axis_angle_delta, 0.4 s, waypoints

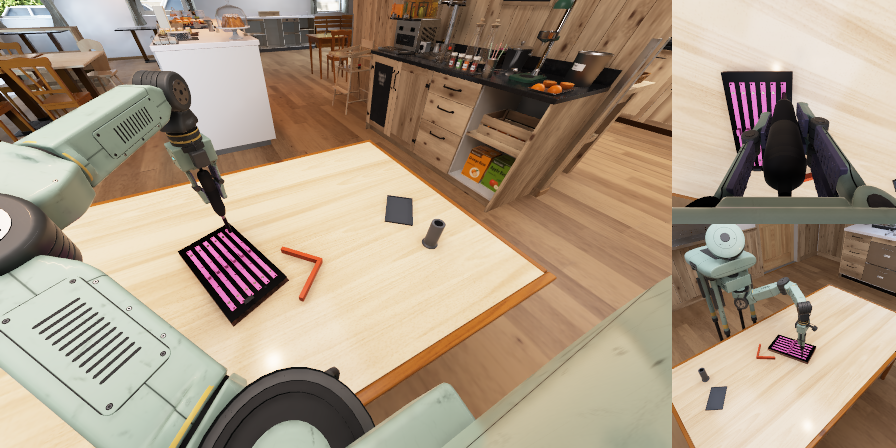R 816 51 179, 0 1 -100, 36 -93 -1, 31. Base. Head -26 45. Camera 229 -36 551, 63 -31 -71, -44 -90 0

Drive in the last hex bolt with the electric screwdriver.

rotation: -0.95 0.32 0.02 0.4; gripper: 0.1
